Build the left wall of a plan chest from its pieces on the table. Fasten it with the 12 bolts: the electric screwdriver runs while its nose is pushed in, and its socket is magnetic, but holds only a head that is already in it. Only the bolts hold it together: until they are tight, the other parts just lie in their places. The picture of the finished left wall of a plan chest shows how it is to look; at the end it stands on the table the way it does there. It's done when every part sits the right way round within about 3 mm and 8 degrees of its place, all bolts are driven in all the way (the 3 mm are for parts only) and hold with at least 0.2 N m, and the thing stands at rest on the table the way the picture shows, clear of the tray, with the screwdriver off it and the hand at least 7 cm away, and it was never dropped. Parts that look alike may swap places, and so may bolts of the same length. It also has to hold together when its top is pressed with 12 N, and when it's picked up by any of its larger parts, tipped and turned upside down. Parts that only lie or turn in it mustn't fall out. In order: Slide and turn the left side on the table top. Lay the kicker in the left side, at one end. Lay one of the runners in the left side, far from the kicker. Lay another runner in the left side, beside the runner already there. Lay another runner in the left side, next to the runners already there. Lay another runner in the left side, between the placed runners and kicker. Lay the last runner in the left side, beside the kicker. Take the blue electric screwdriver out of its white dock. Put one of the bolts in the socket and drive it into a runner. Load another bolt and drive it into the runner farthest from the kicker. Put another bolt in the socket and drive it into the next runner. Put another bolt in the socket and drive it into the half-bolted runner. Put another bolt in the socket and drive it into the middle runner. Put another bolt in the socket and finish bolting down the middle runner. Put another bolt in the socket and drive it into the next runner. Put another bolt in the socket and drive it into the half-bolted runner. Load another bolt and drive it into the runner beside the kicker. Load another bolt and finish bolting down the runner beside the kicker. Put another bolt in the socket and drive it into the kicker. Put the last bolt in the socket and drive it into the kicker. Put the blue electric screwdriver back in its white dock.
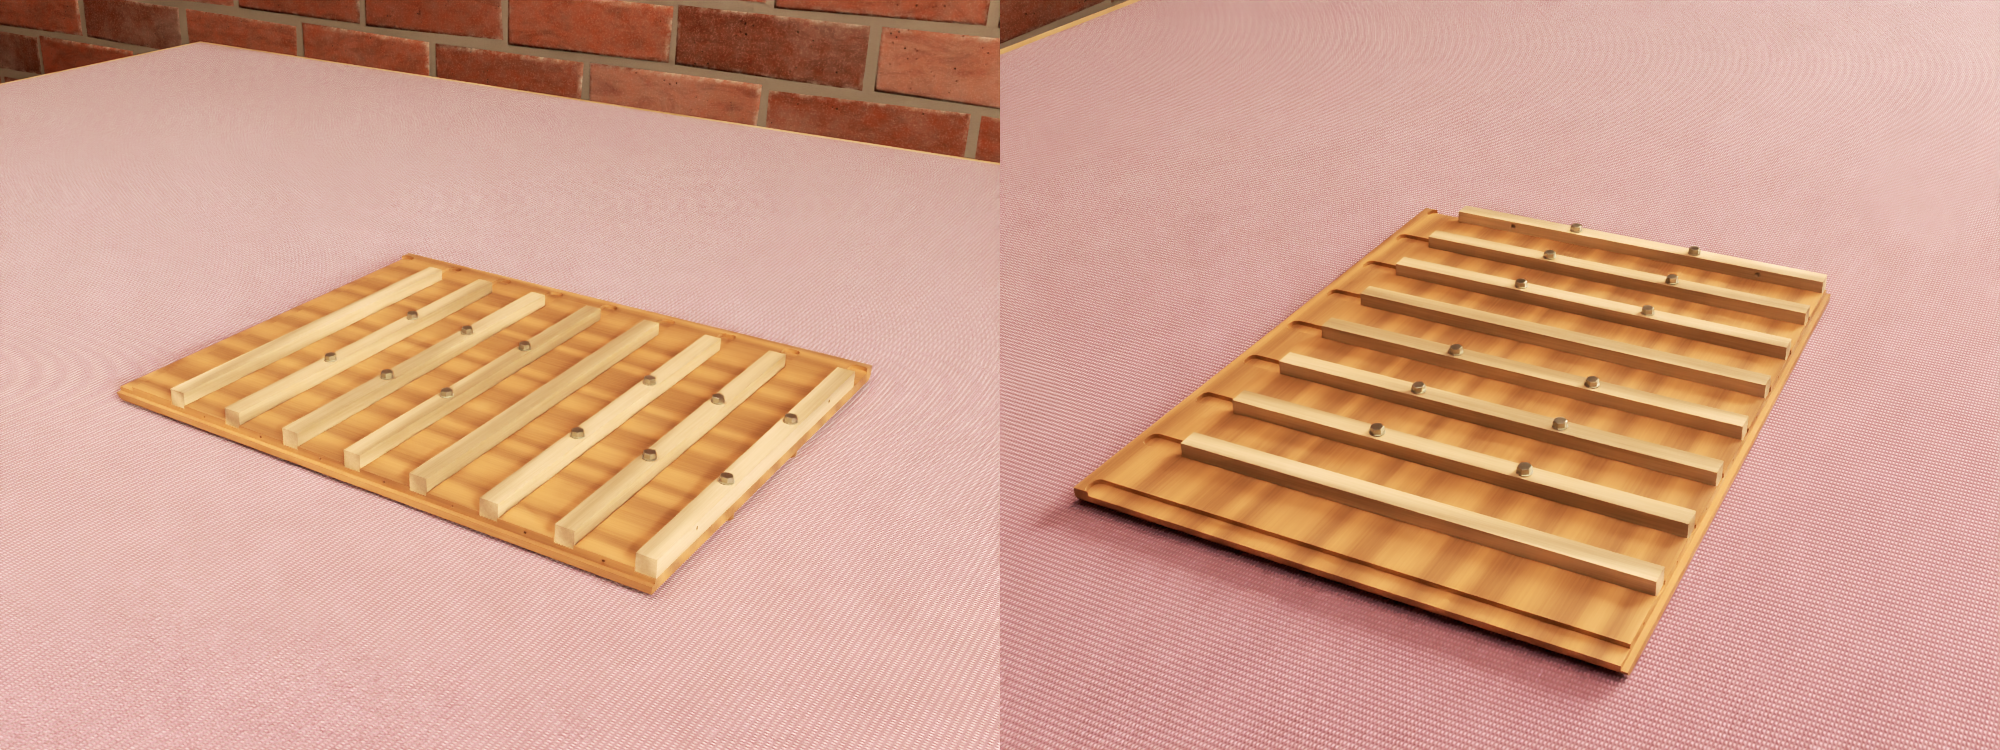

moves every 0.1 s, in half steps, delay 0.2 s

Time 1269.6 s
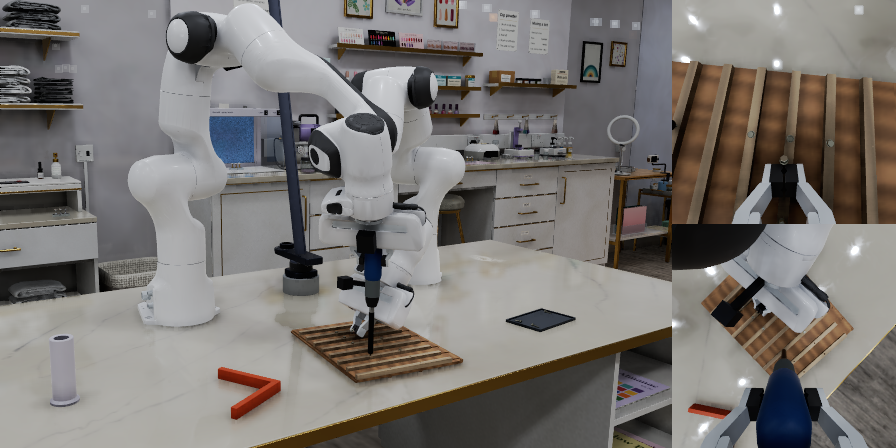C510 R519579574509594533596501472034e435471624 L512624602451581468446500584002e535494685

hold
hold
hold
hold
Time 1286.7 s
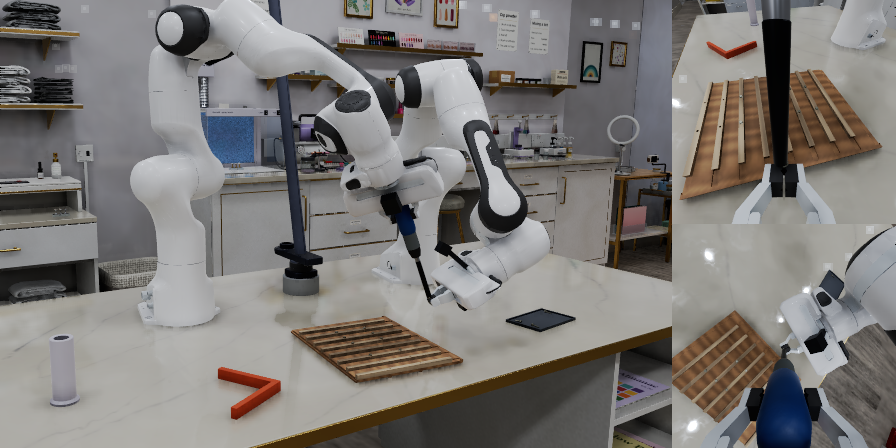C510 R536562602540583540591471470034e425466636 L551607607414546480477499597002e563489683

hold
hold
R501502501
hold
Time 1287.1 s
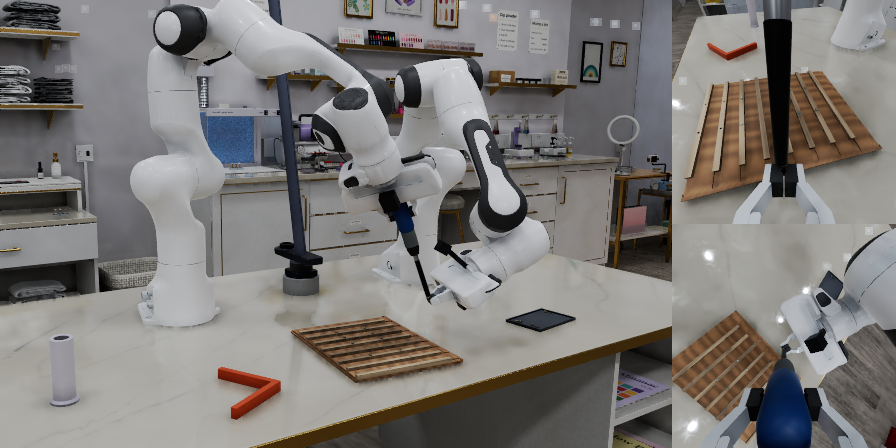C510 R535560602540582540591471470034e424466637 L551607606414546480477500597001e563489684

hold
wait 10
R501504501
R501508501
R503512503
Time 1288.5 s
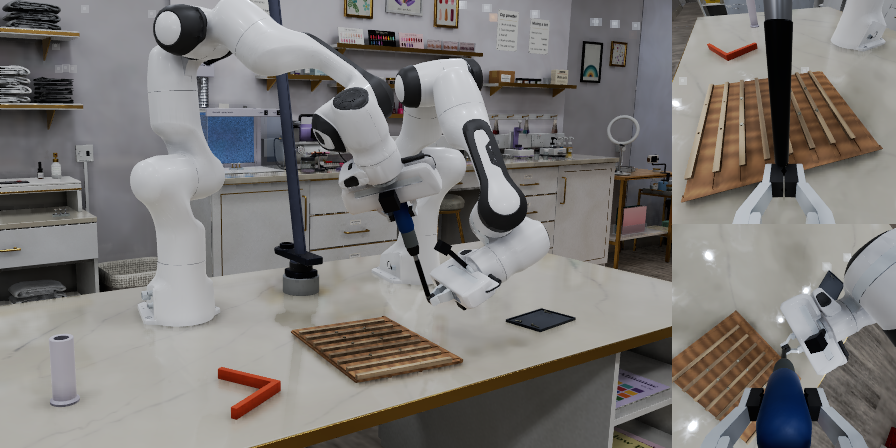C510 R535560602540582540591471470034e424466637 L551607606413546480477500597001e563489684

R507514505
R507514505
hold
R499504501
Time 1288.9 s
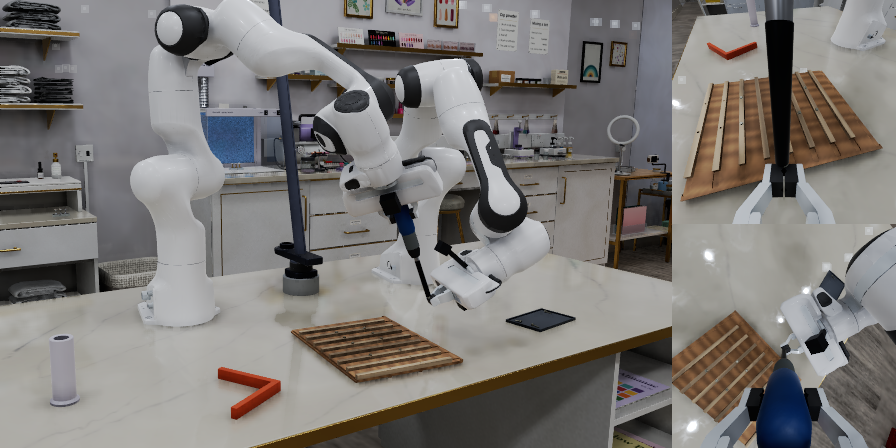C510 R536562602540582540591471470034e425466636 L551607606414546480477500597001e563489683

R494496500
R494492500 L497494497499500501500
hold
hold
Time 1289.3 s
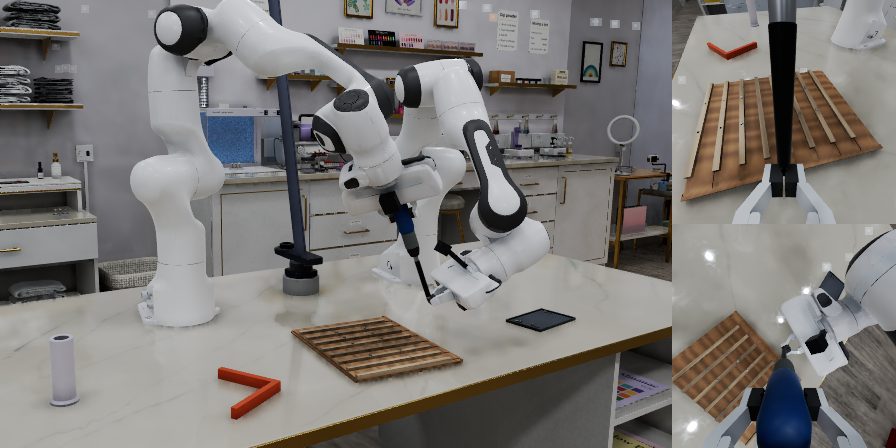C510 R535561602540582541591471471034e424466637 L551607606413546480477500597002e563489683

L501500501
hold
hold
L500500500
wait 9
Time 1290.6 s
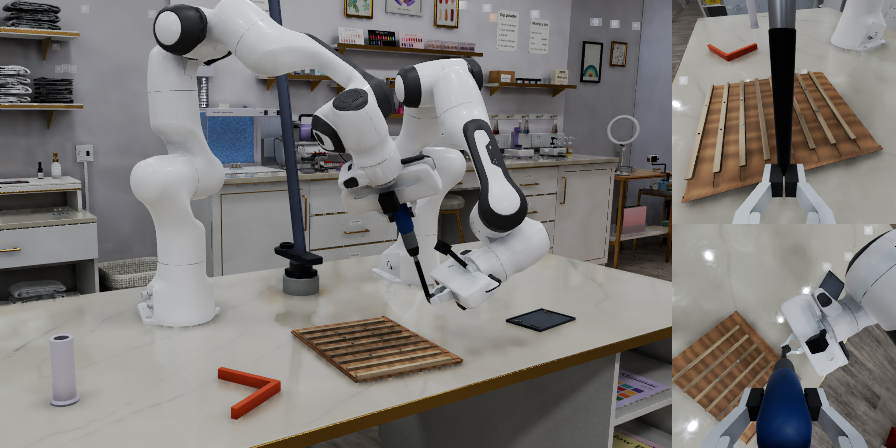C510 R535561602540582540591471470034e424466637 L551607606413546480477500597002e563489684

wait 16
L500500500500500500518
hold
hold
hold
hold
hold
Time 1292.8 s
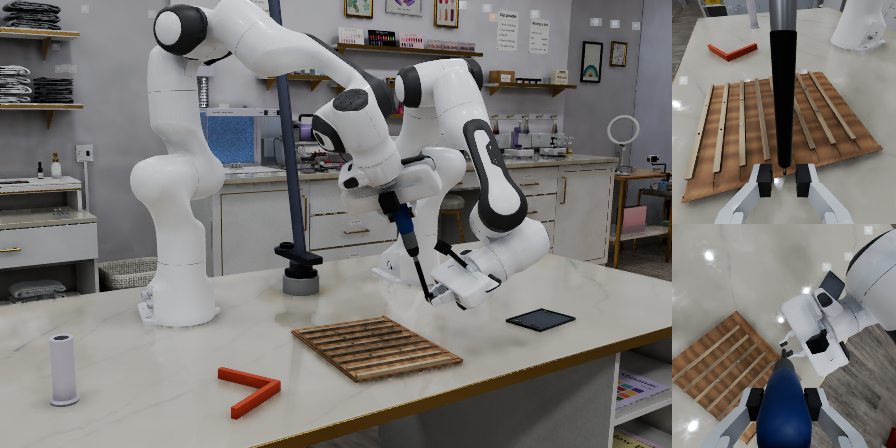C510 R535561603540582540591471470034e424466637 L551607606413546480477500597020e563489684

hold
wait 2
R496498498 L507496502
R493498498 L517490504500500500496
R489500488499500501500 L529486509495502497500
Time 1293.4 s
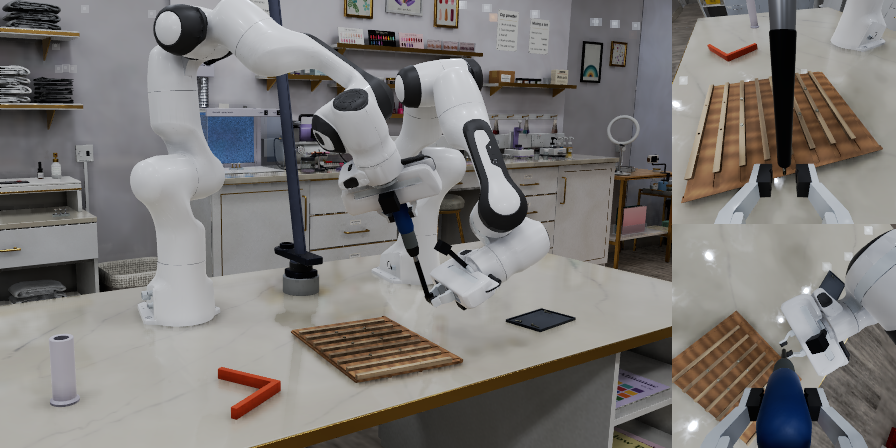C510 R535561603540582540591471470034e424466637 L551607606413546480477500597020e563489684

R489504475498500507500 L539486513491508492495
R496510453496500517500 L542492516477518483500
R507516432493500528500 L539498519461528471500
R516520413491500532500 L533506522448538463500
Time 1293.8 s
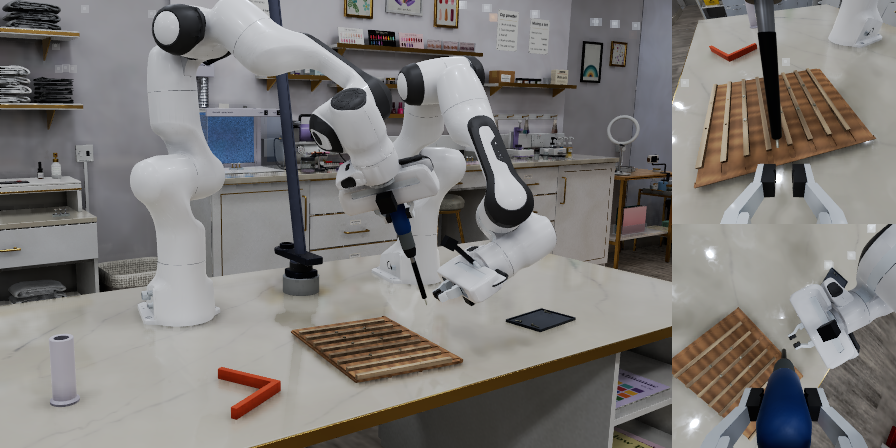C510 R533561600538584540592472471034e424466636 L556604608414547480479504598014e565487685

R522522405493500531500 L533510522444546459500
R522524413494500524500 L533514522444550459500
R518524433495500518500 L531512523447554459500
R511526458 L531514523451556460500e488488513
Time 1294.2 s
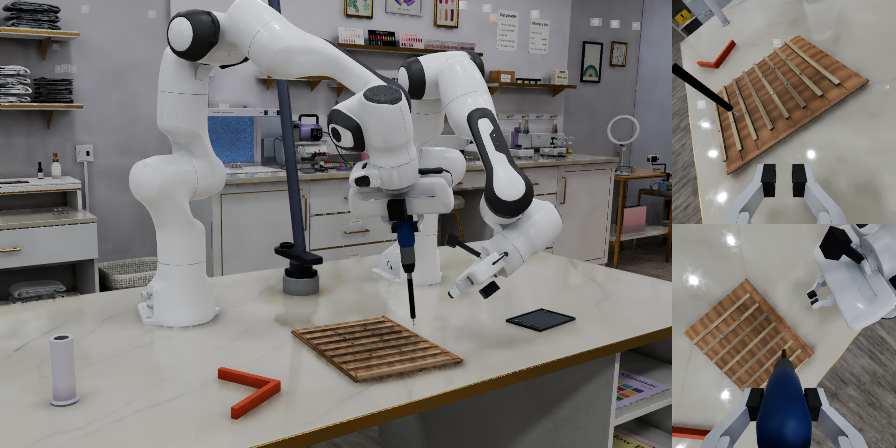C510 R536565583518592535596492472034e436470627 L564605612422560483509539592014e565484689

R505526482497502503500 L530514521453558462500
R502522496 L530514524454562463500
R501514501500500500500 L533510524457564464500
L531512523460566464500
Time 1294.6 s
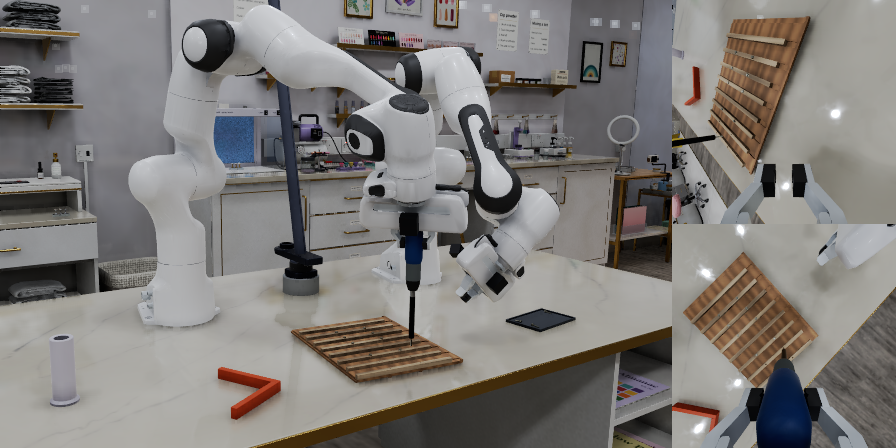C510 R538571573510594533596500472034e444475621 L571608617435574486555559559014e563481692

R501502501 L533512524464568465500
L533512524465570467500
L534512523469570469500
L533512522471572470500
